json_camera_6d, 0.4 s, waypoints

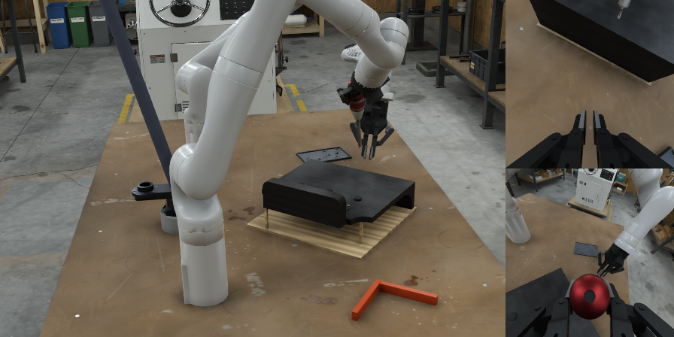R 262 -183 1766, -8 25 96, 92 -36 17, 37. L 331 -52 2011, -15 98 -9, -98 -14 10, 10. Camera 814, -4 -92 -38
{"right": {"position": [0.262, -0.183, 1.766], "rotation": [-0.392, -0.897, 0.205, 0.917, -0.362, 0.169], "gripper": 0.037}, "left": {"position": [0.331, -0.052, 2.011], "rotation": [-0.085, -0.101, -0.991, -0.985, -0.144, 0.099], "gripper": 0.010}}

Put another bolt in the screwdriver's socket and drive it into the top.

{"right": {"position": [0.212, -0.170, 1.640], "rotation": [-0.424, -0.838, 0.343, 0.883, -0.297, 0.364], "gripper": 0.027}, "left": {"position": [0.320, -0.059, 2.037], "rotation": [0.335, 0.018, -0.942, -0.928, -0.165, -0.334], "gripper": 0.010}}
